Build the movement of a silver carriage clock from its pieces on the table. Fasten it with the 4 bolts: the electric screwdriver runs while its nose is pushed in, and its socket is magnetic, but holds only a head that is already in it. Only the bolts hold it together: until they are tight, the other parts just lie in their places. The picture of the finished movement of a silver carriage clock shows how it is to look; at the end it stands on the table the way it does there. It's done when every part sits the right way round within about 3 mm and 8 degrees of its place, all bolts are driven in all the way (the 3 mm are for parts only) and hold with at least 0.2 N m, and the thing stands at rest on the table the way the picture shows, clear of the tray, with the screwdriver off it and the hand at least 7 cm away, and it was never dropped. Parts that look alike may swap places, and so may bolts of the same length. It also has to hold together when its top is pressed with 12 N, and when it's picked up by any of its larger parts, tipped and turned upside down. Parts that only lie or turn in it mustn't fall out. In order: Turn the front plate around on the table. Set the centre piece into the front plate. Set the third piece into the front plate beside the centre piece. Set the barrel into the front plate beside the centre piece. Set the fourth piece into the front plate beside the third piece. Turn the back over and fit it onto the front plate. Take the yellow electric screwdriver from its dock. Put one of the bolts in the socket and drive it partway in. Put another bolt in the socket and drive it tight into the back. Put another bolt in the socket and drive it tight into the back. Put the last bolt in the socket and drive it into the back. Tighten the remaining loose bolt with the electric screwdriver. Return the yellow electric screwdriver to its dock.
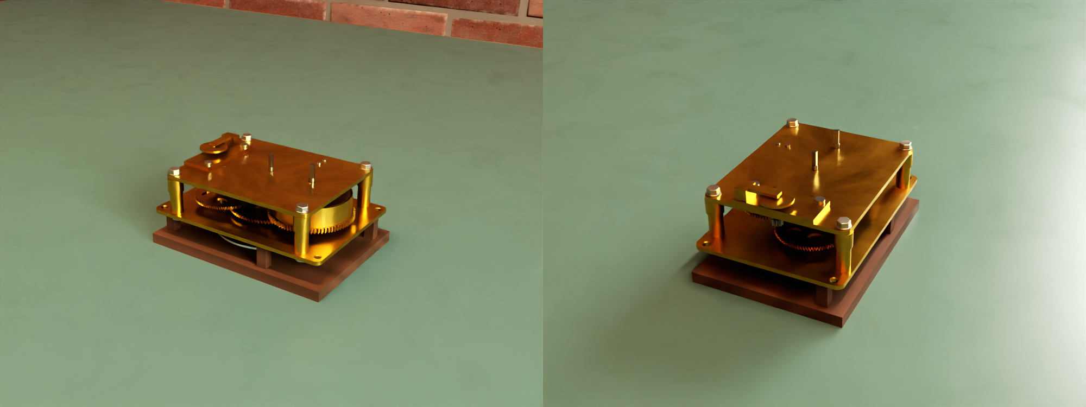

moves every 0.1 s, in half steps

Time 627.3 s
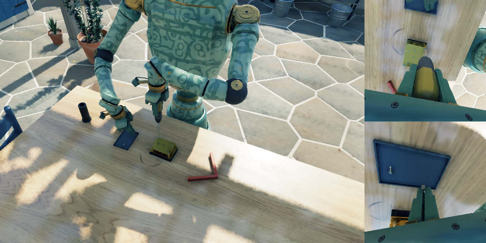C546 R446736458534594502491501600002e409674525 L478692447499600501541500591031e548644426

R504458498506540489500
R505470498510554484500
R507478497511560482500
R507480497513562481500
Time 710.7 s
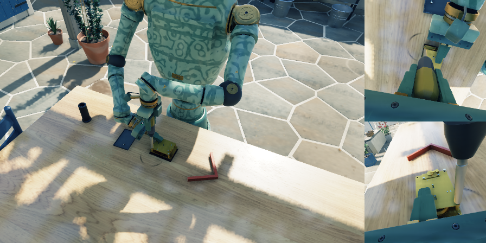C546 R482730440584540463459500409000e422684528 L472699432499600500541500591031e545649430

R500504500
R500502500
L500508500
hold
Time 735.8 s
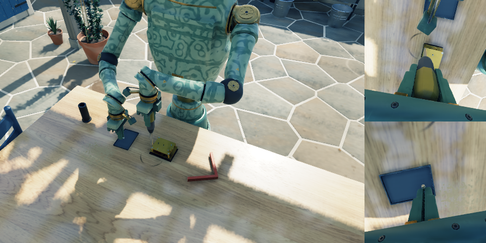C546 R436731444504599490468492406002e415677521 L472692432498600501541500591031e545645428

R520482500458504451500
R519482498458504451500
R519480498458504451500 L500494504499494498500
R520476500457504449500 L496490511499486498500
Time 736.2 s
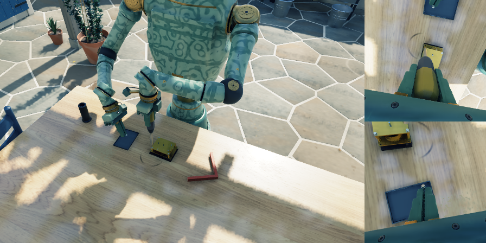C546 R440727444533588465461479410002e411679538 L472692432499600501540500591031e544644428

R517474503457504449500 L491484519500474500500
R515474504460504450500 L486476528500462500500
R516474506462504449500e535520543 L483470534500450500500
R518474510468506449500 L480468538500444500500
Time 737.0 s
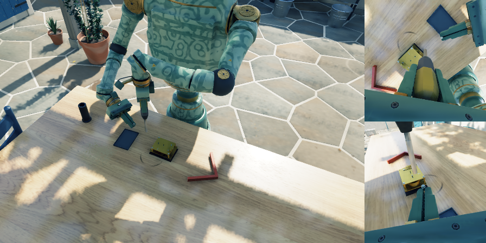C546 R450718451567535435434487426002e421684559 L465684444499600500484500599031e535635427

R542536505515508484500 L480504514
R535530484 L484506509500498500500
R523518479 L490504507
R516512486 L494502505
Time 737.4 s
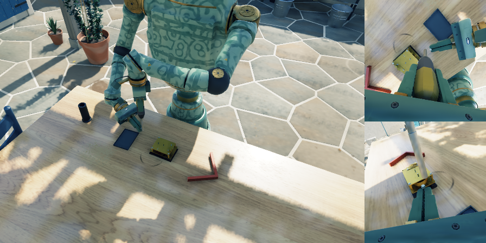C546 R459725451567534435430500428002e426687557 L461686446499600500480499598031e531635429

hold
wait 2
R500500500
hold
hold
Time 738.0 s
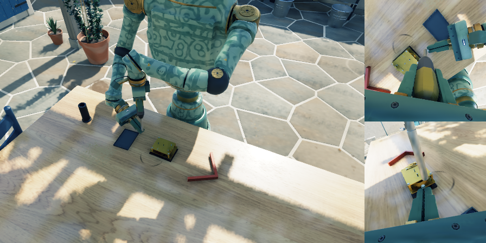C546 R459726450567535435430500428002e427687556 L461686447499600500480499598031e531636430

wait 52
R502498499
R502496495
R502496490
R501494488
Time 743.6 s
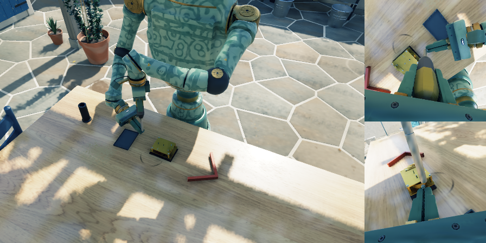C546 R459726448567535435430499428002e427687555 L461686447499600500480499598031e531636430

R502494490 L500496500500502500500
R503490497 L500496500500506500500
R502490499 L501496502500512500500
L501498502498520501500
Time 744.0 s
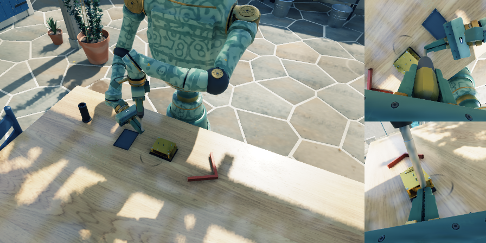C546 R460724447567535435430500428002e426687554 L461686447499600500486500599031e531636430

R500496500 L501498502498526501500
L500500500500532500500
L500500500500536500500
L501500502500538500500e500516504
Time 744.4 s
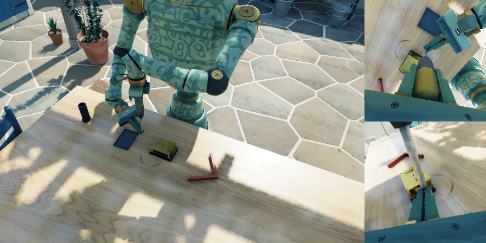C546 R460724447567535435430500428002e426687554 L460686447499600500507500600031e531637430

L501498502498538501500
L501500502500538500500
R502496499 L500500500500536500500
L500500500500536500500
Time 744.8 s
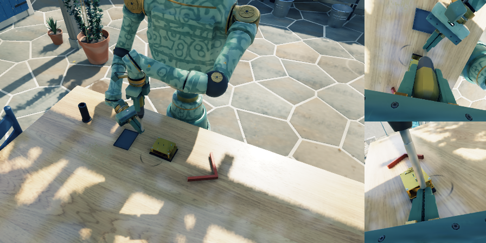C546 R460724447567535435430499428001e426687554 L460686447499600500537500593031e531640431

L500496500500536500500
L500496500500538500500
L501498502498536501500
L501498502498536501500e501516508
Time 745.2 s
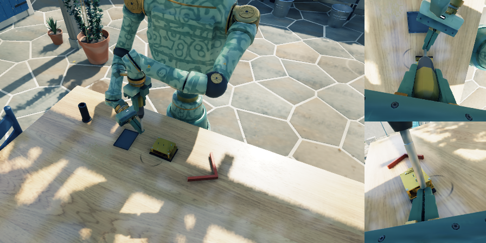C546 R460724447567535434430500428002e426687554 L460686447499600500561501579031e531641431

L500498500499536503500
L500498500501536502500
L500498500500536500500
L500496500498538501500
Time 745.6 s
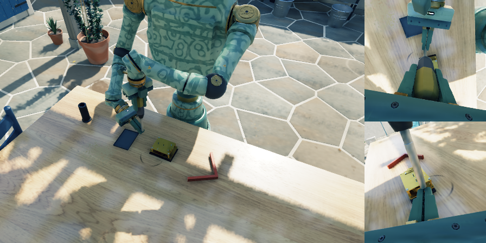C546 R460724447567535434430500428001e426687554 L460686447499600501580500560031e531644433

L501496502498526501500
L501496502498502501500
L500498500498486501500
L500498500501480502500
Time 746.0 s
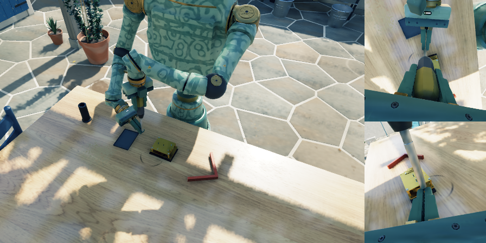C546 R460724447567535434430499428002e426687554 L460686447499600500581501559031e531644433

L500498500501482502500
hold
hold
hold
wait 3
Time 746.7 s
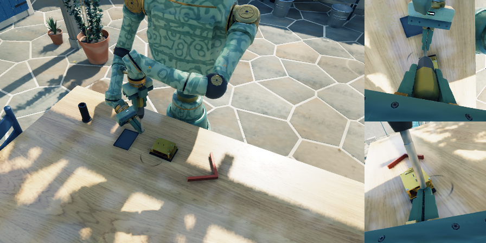C546 R460724447567535434430500428001e426687554 L460686447499600500577501564031e531643433

L500496500498496501500
L500496500498494501500
L500496500498486501500
L500496500500478500500
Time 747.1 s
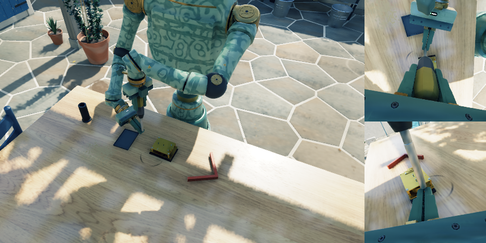C546 R460724447567535434430499428001e426687554 L460686447499600500572501570031e531642432

L500496500501472502500
L501498502499466503500e501500497
L501498502498464501500
L500496500500464500500
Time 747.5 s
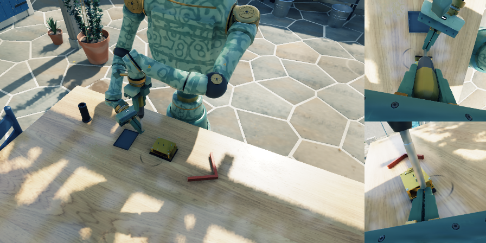C546 R460724447567535434430500428002e426688554 L460686447499600500553500585031e531642432

L500496500501464502500
L500498500501462502500
R501500502 L500498500498462501500
L500496500498462501500
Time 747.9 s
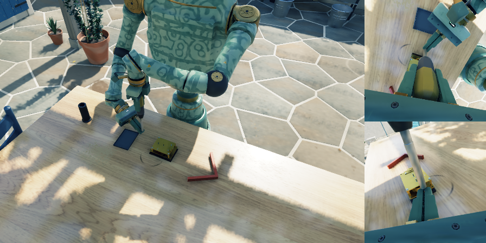C546 R460724447567535434430499428001e426687554 L460686447499600500530500595031e531639431

L500496500498464501500
L500496500500464500500
L500496500500462500500e500496500
L500496500498462501500
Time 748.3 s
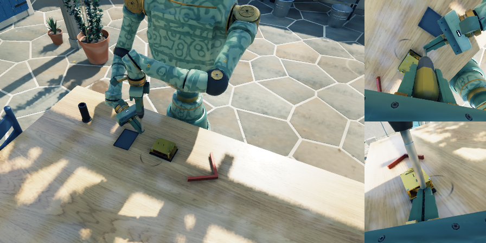C546 R460724447567534434430500428001e426687554 L460686447499600500500500600031e531637430

L500496500498464501500
L500496500498464501500
L500496500499464503500
L500496500499464503500
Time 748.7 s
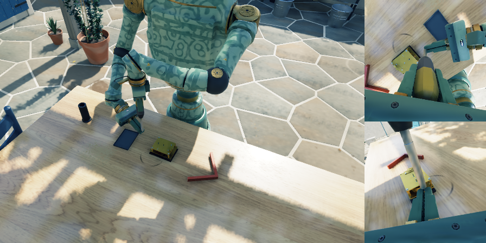C546 R460724447567534434430500428002e426687554 L461686447499600500473500596031e531635430

R501498502 L500496500
L500496500498502501500
L500496500498516501500
L500498500498520501500
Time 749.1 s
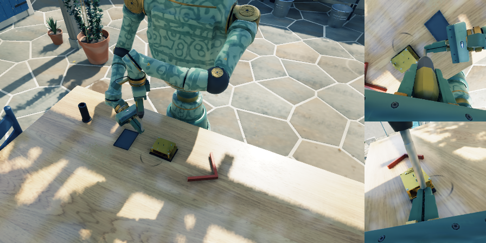C546 R460724447567535434430500428002e426687554 L461686447499600500474499597031e531635429

L500498500498516501500
hold
hold
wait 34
R500500500
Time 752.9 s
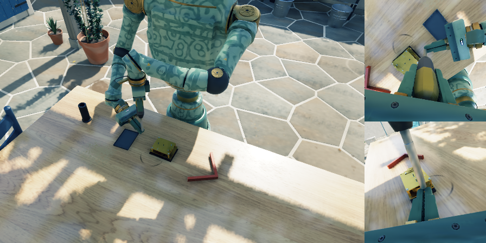C546 R460724447567535434430500428002e426687554 L461686447499600500479500598031e531635429

hold
hold
R501500502
R501502502
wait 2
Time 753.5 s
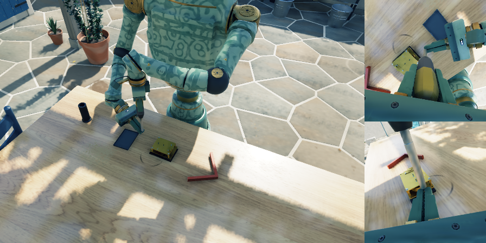C546 R460724447567534434430499428002e426687554 L460686447499600500479500598031e531635430

hold
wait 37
R501502502500500500515
R501502502500500500512
hold
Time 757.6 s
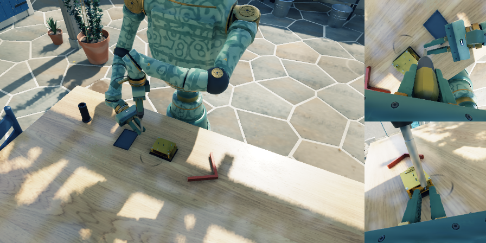C546 R460724447567534434430500428014e426687554 L460686447499600500479500598031e531635429

hold
hold
R500496500 L501496502
R499496503 L501492502
R496496506 L500486500
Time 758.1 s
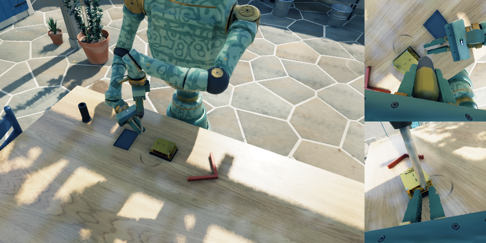C546 R460724447567534434430500428014e426687554 L460686447499600500479500598031e531635429

R498496505501496502500 L502482499
R502496499502492504500 L506478499502502499500
R507494492502488505497 L520480495503508501500
R513494485503482507500 L542490490502518504500
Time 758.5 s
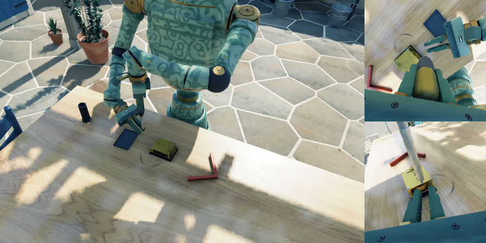C546 R460723447570537438434499425011e424686553 L462682446498600501482499598031e532632428

R518494481504478509500 L563502485501526506500e571528481
R521494479504476509500 L574512480503530507500
R521494479504476509500 L580516479504534509500
R521494479504474509500 L583518480502534510500
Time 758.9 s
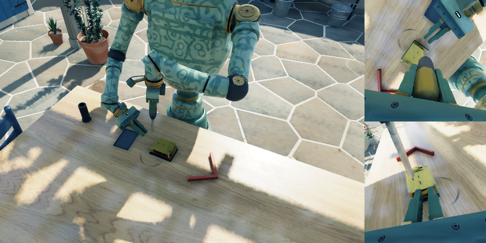C546 R464722443576543452448497415011e420685541 L476684442492600503503497600031e550639424

R521494479504474509497e496492438 L585516479500534509500
R521492479504474509505 L585516479500534509500
R521492479503474507506 L580516479500534509500
R520492480503474507500 L575518481500532509500
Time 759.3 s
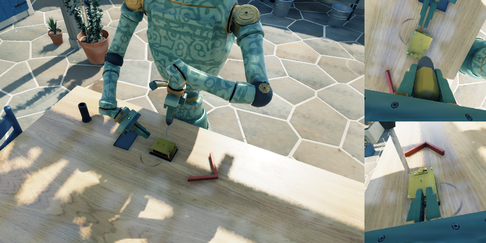C546 R469721438582548468465497406005e420682528 L494688438486599505529499596031e573646426

R520492480505474506490 L561520485501526506500e573526526
R520492480505474506500 L540526491500516504500
R518492481502476505500 L518526496
R515494484502478504500 L504520500500502500500
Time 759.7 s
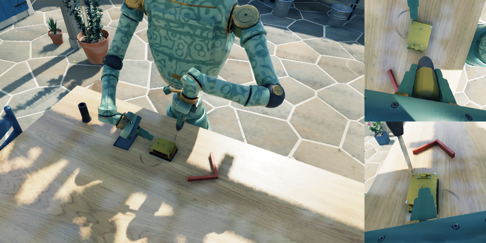C546 R473720434584553485484499401000e422678514 L503693435482598507541500591031e584651431

R512494488502482504500 L501510502
R509496491501488502500 L501504502
R505498496501494502500
hold
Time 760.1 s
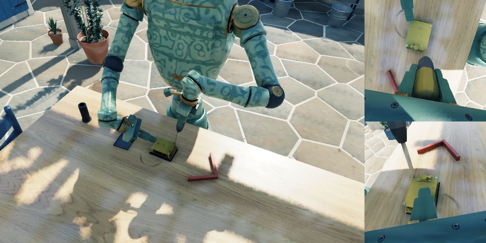C546 R475719432584554494493499400000e424675507 L503695435483598508541500591031e584652431

hold
hold
hold
hold
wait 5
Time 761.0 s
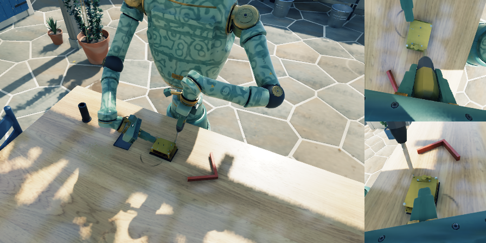C546 R475719432584554494493500400000e424675507 L503695435483598508541500591031e584652431

hold
hold
hold
hold
hold
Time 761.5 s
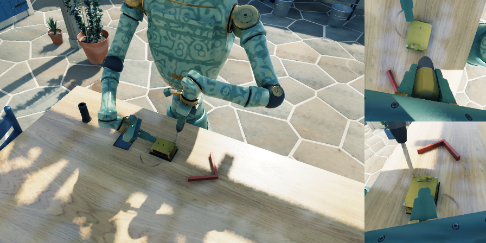C546 R475719432584554494493500400000e424675507 L503695435483598508541500591031e584652431

hold
hold
hold
hold
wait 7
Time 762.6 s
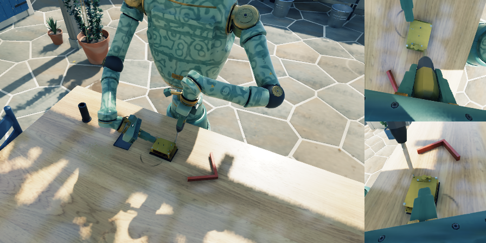C546 R475719432584554494493500400000e424675507 L503695435483598508541500591031e584652431

hold
hold
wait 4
L501498502
L499500503
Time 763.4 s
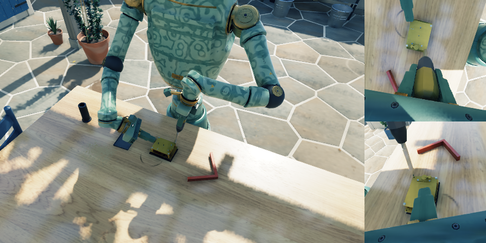C546 R475719432584554494493500400000e424675507 L503695435483598507541500591031e584652431

L499502503
L499504503
L499504503
L499502503
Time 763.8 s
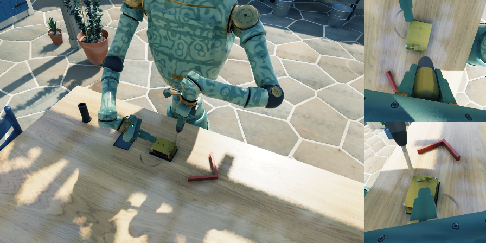C546 R475719432584554494493500400000e424675507 L503696436483598507541500591031e584653432

L501500502
hold
L503498501
L503498501
L504498500
